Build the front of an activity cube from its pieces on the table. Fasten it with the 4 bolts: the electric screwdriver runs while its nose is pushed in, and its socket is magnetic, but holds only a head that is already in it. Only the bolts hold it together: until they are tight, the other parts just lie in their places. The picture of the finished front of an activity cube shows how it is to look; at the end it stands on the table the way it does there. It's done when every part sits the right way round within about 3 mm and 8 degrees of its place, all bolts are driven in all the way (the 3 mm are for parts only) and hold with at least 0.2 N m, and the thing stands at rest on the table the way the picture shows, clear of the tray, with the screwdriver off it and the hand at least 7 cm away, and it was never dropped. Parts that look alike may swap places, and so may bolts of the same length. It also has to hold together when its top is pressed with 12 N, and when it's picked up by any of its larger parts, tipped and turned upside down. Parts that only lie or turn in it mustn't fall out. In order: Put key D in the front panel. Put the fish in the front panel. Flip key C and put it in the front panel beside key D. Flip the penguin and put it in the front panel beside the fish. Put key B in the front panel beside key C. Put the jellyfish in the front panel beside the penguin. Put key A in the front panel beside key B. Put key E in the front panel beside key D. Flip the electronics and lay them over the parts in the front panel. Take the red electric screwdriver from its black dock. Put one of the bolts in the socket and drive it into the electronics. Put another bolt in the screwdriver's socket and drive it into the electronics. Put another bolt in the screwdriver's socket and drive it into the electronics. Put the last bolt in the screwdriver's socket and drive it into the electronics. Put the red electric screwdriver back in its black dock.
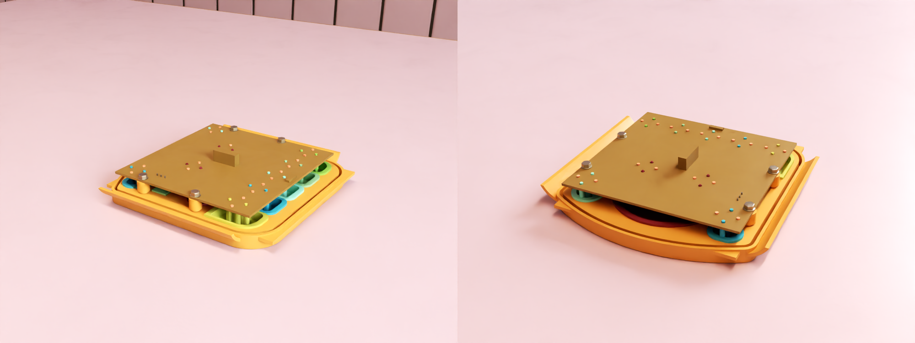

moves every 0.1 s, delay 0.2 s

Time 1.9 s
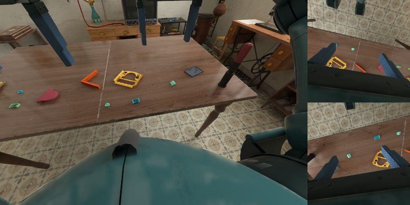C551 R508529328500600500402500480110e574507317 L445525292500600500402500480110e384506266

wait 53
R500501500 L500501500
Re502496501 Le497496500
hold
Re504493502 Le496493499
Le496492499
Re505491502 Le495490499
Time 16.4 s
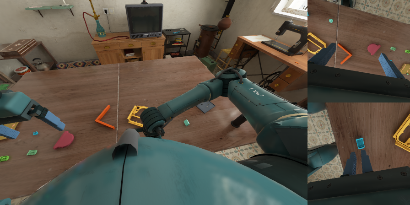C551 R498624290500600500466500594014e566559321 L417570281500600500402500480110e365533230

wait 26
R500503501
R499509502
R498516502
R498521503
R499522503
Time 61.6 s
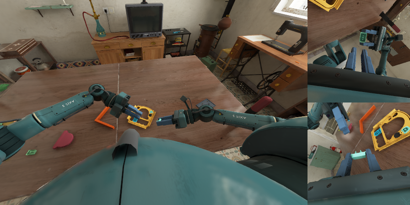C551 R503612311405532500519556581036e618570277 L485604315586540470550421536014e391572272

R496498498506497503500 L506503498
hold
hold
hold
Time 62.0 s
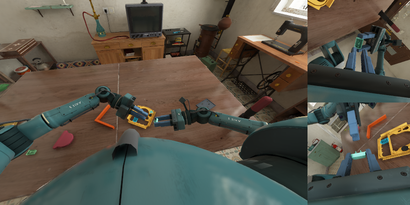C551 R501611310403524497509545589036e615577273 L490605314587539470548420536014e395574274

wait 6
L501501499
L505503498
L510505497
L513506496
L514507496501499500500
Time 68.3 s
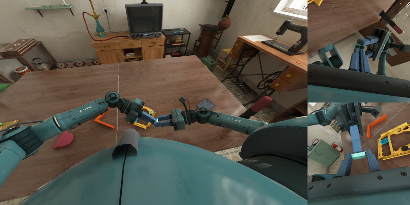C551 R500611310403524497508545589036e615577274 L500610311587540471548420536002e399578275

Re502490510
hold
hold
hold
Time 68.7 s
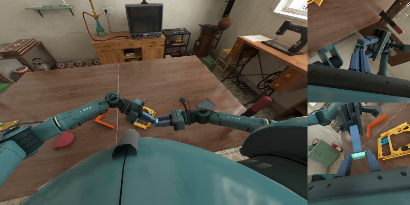C551 R501611310403524497509545589036e616574277 L500610311587540471548420536002e399578275

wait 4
R500500500500500500514
hold
hold
hold
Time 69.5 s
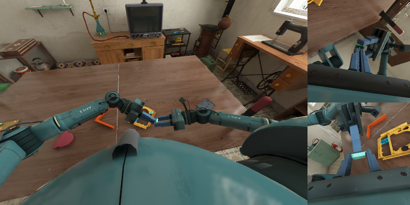C551 R500611310403524497509545589040e616574277 L500610311587540471548420536002e399578275

R503499500
R509498500
R517496500
R525494501500500499500
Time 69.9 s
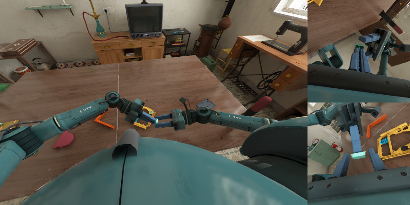C551 R502610310403524497509545589050e616573277 L500610311587540471548420536002e399578275

R532498500501498495500 L499501501501501502500
R537508496502494486500 L496504503504502505500
R542516494503492479500 L492508506508504510500
R548519498502495476500 L486513509513506517500
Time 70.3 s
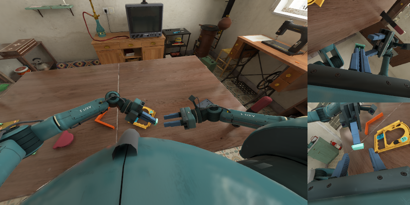C551 R514610310405530495509544590050e622566273 L500611311586542471550421534002e399577275

R552519500502498476500 L483516512517508522500
R553515501502501478500 L480518514519510524500
R551511502501503481500 L478518515519512526500
R546508502500505484500 L478518516519513527500
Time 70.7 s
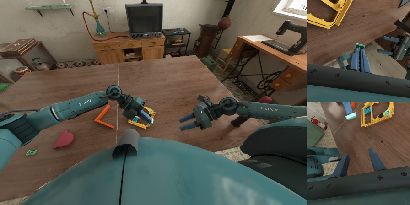C551 R535617309421561492518536592050e627550271 L494616316568569475573432512002e399569281

R538506500500505488500 L477517517518513527500
R527503499500504492500 L476516517516514528500
R516502500500503495500 L478516515514513527500
R507501500 L482517513511511522500
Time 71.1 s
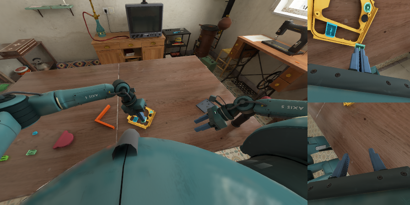C551 R554621310436577497532530590050e630537266 L483624323530595488593468481002e404558289

L486517511508508516500
L493516505504504508500e511499505
L498512501
L500506500
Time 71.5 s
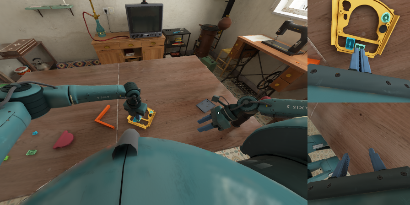C551 R557621310438579498534529589050e630534264 L476631328500600500593500464002e412553295

L501502499500500500500
hold
hold
hold
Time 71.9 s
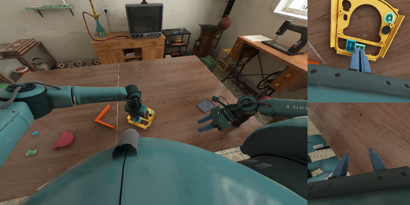C551 R557621310438579498534529590050e630534264 L476634328499600500593501464002e414554295

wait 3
L500501500
L500502501
L500502501
L500502500
L500503500
L500503500
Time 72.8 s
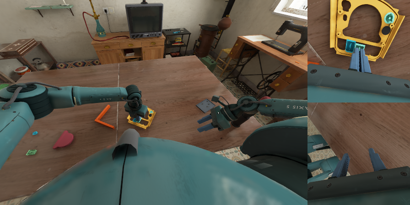C551 R557621310438579498534529590050e630534264 L476634328499600500593501464002e414554295

L500502500
L500502500
L500502500
L500502501
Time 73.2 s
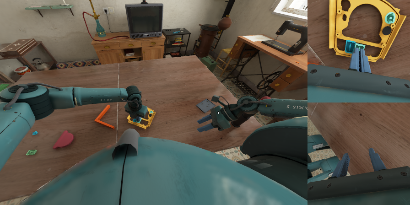C551 R557621310438579498534529590050e630534264 L476635328499600500593501464002e414554295

L500502501
L500502500
L500502500
L500502500
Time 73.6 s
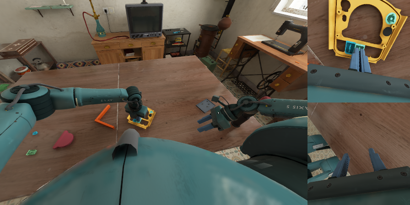C551 R557621310438579498534529590050e630534264 L476636328499600500593501464002e415555295

L500502500
L501502500
L501503501
hold
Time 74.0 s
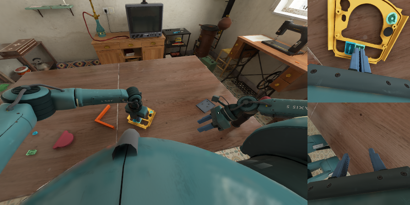C551 R557621310438579498534529590050e630534264 L476637328499600500593501464002e415556295

hold
hold
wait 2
Le497517493
hold
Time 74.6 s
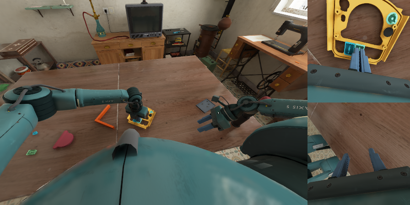C551 R557621310438579498534529590050e630534264 L477638329499600500593501464002e415556295

L499502500500500500515
L499501500500500500507
L500501499
hold
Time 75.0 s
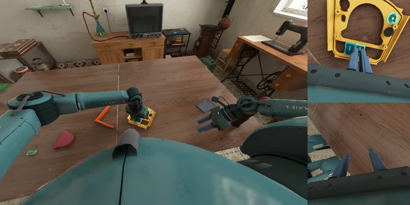C551 R557621310438579498534529590050e630534264 L477638329499600500593501464011e414561294

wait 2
L500499500
L500494500
L500488500
L500482500
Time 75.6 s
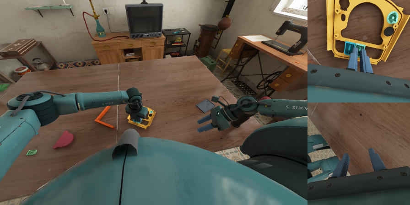C551 R557621310438579498534529590050e630534264 L477638328500600500593501464008e414561293

L500479500
L500482500
L500486500
L500492500
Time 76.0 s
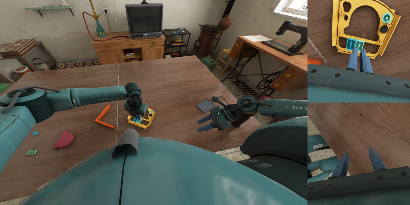C551 R557621310438579498534529590050e630534264 L477630328500600500593500464008e413557294

L500498500
hold
hold
hold
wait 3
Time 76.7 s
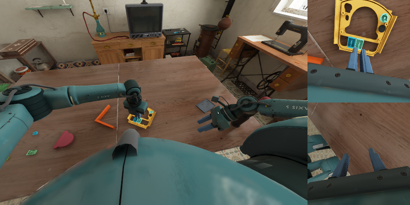C551 R557621310438579498534529590050e630534264 L477628329500600500593500464008e412555294

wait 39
L498500499500500500540
L492500497500500500540
L483499495500499500540
L472498491500498500540
L463498488500497500540
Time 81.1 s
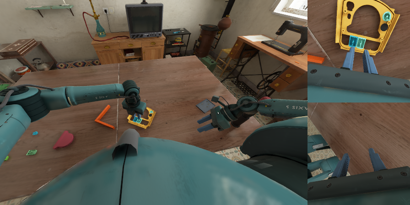C551 R557621310438579498534529590050e630534264 L474627328500600500593501464027e411555294

L456497486500496500540
L453497485500496500540
L451497484499496500532
L450497484499496500500e465489468
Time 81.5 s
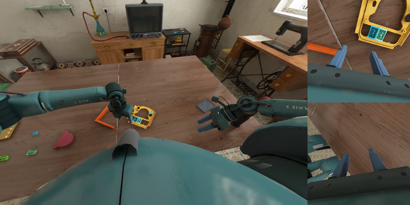C551 R557621310438579498534529590050e630534264 L457626322500600501595500469063e397553286

L450497485500497500500
L450498485500496500500
L451498485499496500500
L450498484499496500500
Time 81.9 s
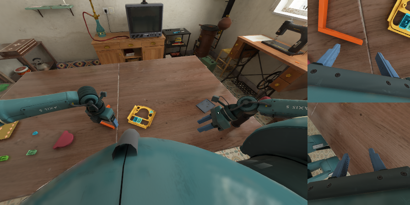C551 R557621310438579498534529590050e630534264 L435625315500600501597500474090e381549271

L452498484500496500500
L451498485500496500500
L450498485499496500500
L451498485499496500500
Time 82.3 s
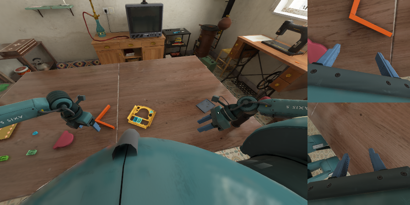C551 R557621310438579498534529590050e630534264 L414624308501600500598499480090e371546254

L452498485500497500500
L455499486500497500500
L463501488500497500500
L472504491500498500500
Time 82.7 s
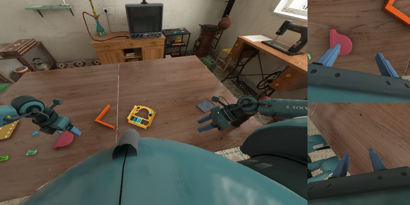C551 R557621310438579498534529590050e630534264 L392623302501600500599499485090e366543238

L484509494
L494511498500499500500
L499507499
L500502500
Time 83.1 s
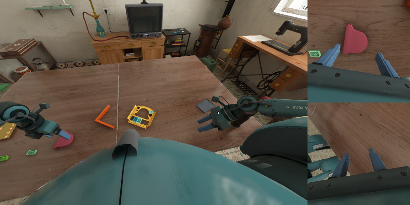C551 R557621310438579498534529590050e630534264 L382626298502600500599498488090e365542231

hold
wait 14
L499503500
L498508501
L497514501499501501500e501500508
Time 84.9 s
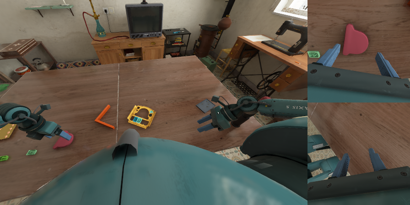C551 R557621310438579498534529590050e630534264 L382627298502600500599498489090e365543231

L496518500
L496519500500501501500
L498518500
L499514500
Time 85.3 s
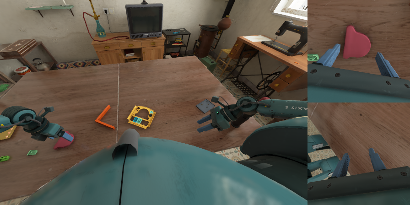C551 R557622310438579498534529590050e630535265 L381633298501600499599499488090e365545234

L500511500
L500508500
L500506500
L500504500
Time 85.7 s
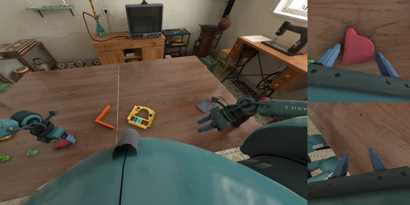C551 R557622310438579498534529590050e630535265 L380640298500600499599500487090e366547236

hold
hold
L500499500500500500494
hold
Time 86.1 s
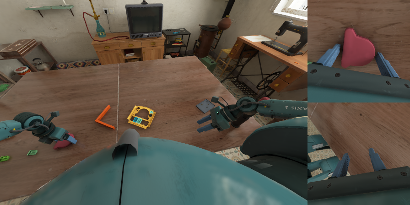C551 R557622310438579498534529590050e630535265 L380642298500600499599500487090e366547237

hold
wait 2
L500500500500500500494
hold
L500500500500500500494
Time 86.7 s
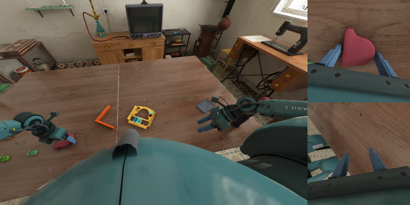C551 R557622310438579498534529590050e630535265 L380641298500600499599500487084e366547236

hold
hold
hold
L500500500500500500494
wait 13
R500500500500500500506
R494499500500500502500 L500496500
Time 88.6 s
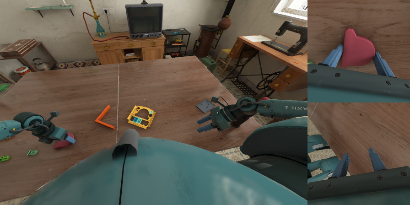C551 R557622310438579498534529590050e630535265 L380641298500600499599500487076e366547236

R487499500500499505500 L501489500
R476498499499498508500 L508480500500498496500
R465496499498498512500 L518474501500495491500
R455494499497498516500 L533476502500491484500
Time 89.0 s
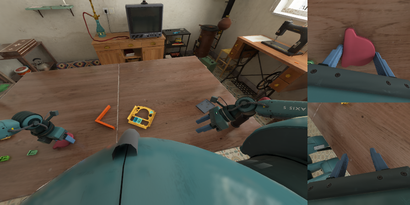C551 R554622310436577498532530590056e630536265 L380639298500600499599500487076e366547236

R449493498497497518500 L547483502500488477500
R446493497497497519500 L554487503500486472500
R447492497497497519500 L556488505500486471500
R448493498497498519500 L556488504499486471500
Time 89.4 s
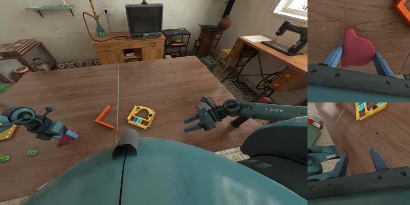C551 R535620309421560492521539589056e628549270 L394630299523597501597477500076e365545232

R448493498497498519500 L556488504498487471500
R448493499497497519500 L555488504497488471500
R449493499497497519500 L554488504496489471500
R453494497498498517500 L553487503494490471500e504514510
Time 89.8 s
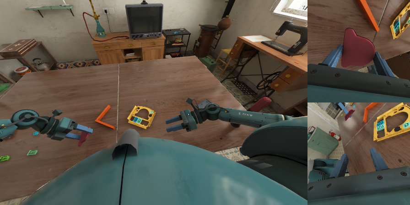C551 R512616308407535486505548588056e620568275 L418624301560579508577439519076e366547232

R458494497498499515500 L553486502493492471500
R463495498498499512500 L552486502493493470500
R469497497499499508500 L550487503492493470500
R476498497500499505500 L546487503492494473500
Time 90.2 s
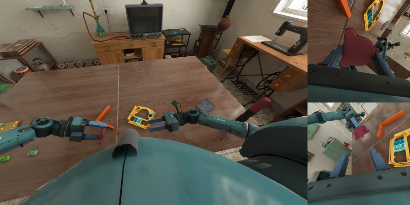C551 R491614307402508482488550586056e605587278 L442619302587547514541415534076e367554236

R483499497 L539488502494495477500
R490500498 L529491502495496482500
R496500499 L519494501497497488500
L510497501498499494500
